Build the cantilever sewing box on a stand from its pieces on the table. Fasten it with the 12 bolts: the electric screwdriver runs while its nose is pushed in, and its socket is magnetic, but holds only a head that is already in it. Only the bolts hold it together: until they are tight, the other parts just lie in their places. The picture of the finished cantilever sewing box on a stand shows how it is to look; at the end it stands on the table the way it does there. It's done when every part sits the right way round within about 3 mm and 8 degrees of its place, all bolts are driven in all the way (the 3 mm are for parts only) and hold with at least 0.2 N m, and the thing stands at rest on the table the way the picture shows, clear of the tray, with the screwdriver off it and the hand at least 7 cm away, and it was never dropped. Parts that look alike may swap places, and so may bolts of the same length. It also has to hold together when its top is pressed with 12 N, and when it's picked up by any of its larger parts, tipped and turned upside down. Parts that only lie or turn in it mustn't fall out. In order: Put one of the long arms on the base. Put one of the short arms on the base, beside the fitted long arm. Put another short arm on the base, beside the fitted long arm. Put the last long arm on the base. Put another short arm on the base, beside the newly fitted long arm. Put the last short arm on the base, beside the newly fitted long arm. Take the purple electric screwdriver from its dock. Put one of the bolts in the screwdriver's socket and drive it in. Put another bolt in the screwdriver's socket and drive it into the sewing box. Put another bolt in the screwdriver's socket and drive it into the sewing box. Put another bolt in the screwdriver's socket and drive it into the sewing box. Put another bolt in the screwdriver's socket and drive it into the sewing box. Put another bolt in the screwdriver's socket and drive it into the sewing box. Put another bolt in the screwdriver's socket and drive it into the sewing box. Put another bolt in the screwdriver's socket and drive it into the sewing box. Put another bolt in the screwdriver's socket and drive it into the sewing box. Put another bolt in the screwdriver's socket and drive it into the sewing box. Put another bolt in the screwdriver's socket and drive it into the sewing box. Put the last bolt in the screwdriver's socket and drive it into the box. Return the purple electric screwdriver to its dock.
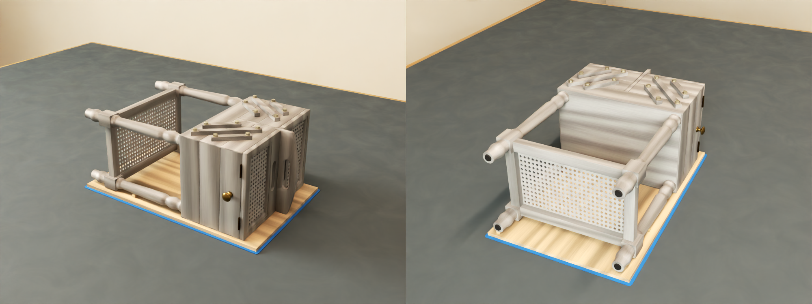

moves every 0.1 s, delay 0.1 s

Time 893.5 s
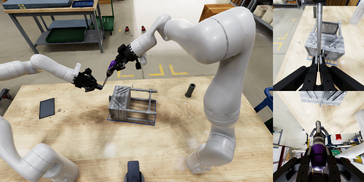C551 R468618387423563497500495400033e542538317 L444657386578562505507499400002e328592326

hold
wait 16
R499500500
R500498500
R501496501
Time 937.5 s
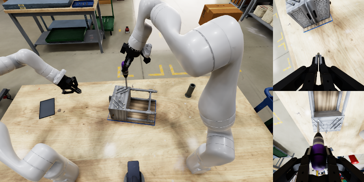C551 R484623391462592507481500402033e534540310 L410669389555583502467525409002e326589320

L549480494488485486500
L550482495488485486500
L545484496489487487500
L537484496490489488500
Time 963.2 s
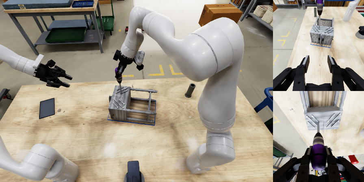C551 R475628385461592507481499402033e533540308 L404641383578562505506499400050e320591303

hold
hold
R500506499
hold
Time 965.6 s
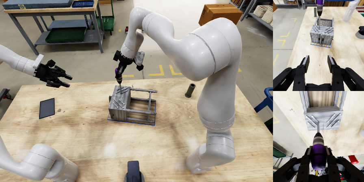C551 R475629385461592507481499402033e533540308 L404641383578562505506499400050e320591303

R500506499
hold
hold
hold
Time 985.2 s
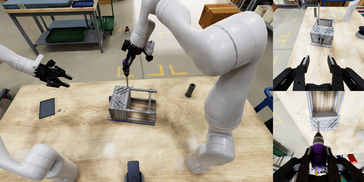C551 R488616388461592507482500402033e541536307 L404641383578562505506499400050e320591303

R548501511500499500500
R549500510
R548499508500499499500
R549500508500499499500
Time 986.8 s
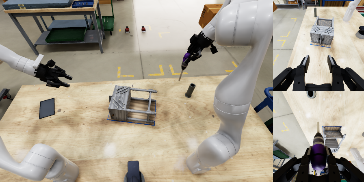C551 R570618402461592504488500401033e561537329 L404641383578562505506499400050e320591303

R546508508
R542513507500499500500
R537515506
R528516505
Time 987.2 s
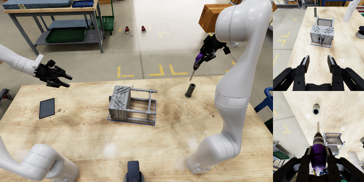C551 R589622405461592504489499401033e568542342 L404641383578562505506499400050e320591303

R520515504
R512513502
R505510501
R501505500e497503504
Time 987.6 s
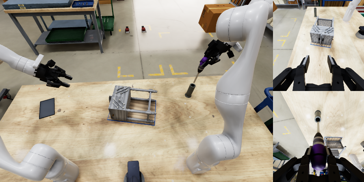C551 R597629407461592504489500401033e573545348 L404641383578562505506499400050e320591303

hold
hold
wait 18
R500501500
R501504500
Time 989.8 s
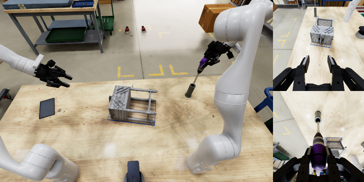C551 R597629407461592504489500401033e572546349 L404641383578562505506499400050e320591303

R501509500
R501514500
R500521500
R499527499
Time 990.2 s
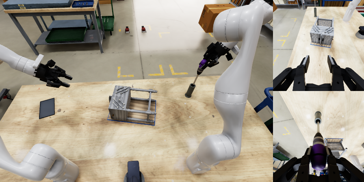C551 R597633407461592504489500401033e572546350 L404641383578562505506499400050e320591303

R499530500
R501529501
R501527501
R500524500
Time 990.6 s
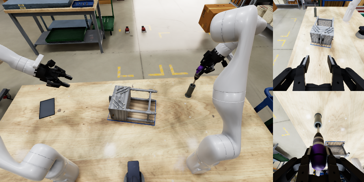C551 R597646407461592504489500401033e571549354 L404641383578562505506499400050e320591303

R501519500
R501516501
R501513501
R500512500
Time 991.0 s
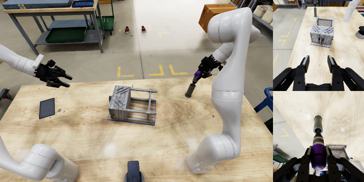C551 R597655407461592504489500401033e572552357 L404641383578562505506499400050e320591303

R501510500e498506507
R500509500
R499507500500499500500
R499506499
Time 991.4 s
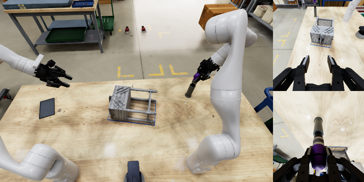C551 R597660407461592504489500401033e571554360 L404641383578562505506499400050e320591303

R500505499
R501504500
R500503500
hold
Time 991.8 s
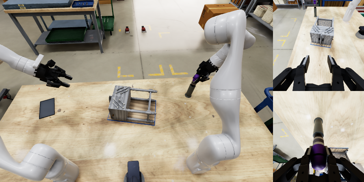C551 R597662407461592504490500401033e572555361 L404641383578562505506499400050e320591303

hold
hold
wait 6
R500502500499500500529
hold
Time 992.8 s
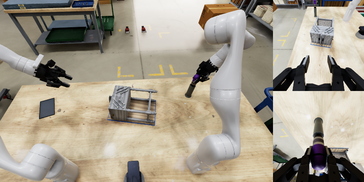C551 R597662407461592504490500401033e572555361 L404641383578562505506499400050e320591303

hold
hold
hold
hold
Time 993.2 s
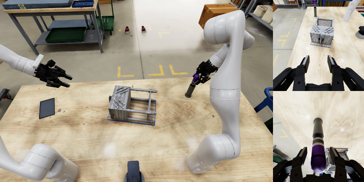C551 R597663407461592503490499401062e572555361 L404641383578562505506499400050e320591303

hold
R500500500
R500499500
R501496500
R503490500
R507482499
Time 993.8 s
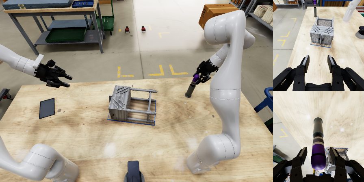C551 R597662407461592503490499401062e572555361 L404641383578562505506499400050e320591303

R510475499
R513470499
R516467498500500500500
R515468498
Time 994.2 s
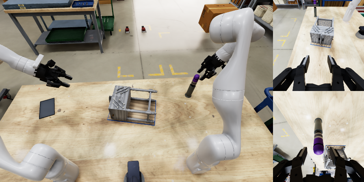C551 R602650407461592504490500401062e574552358 L404641383578562505506499400050e320591303

R512473498
R508481499
R505488499
R502494500
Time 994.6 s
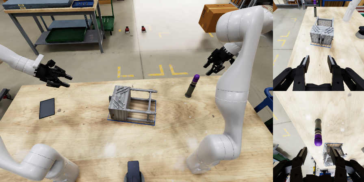C551 R606640406461592504489500401062e577550355 L404641383578562505506499400050e320591303

R501498500
hold
hold
hold
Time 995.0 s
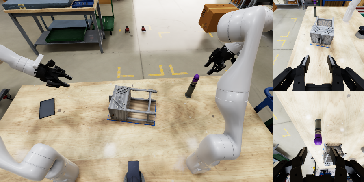C551 R607639406461592504490499401062e578549354 L404641383578562505506499400050e320591303

hold
hold
hold
hold
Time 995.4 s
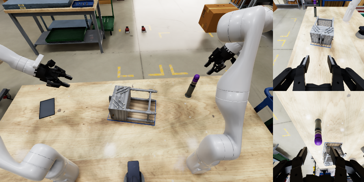C551 R607639406461592503490499401062e578549354 L404641383578562505506499400050e320591303

hold
hold
hold
hold
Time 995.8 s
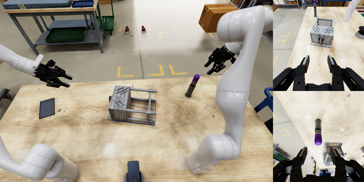C551 R607639406461592503490499401062e578550354 L404641383578562505506499400050e320591303

done
